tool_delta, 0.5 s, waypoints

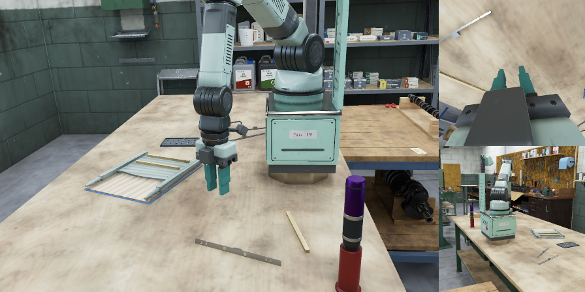R -23 431 913, 0 100 0, -77 0 64, 31. Camera 1284, -2 33 94, 100 5 0

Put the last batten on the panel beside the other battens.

R450344523499500434500
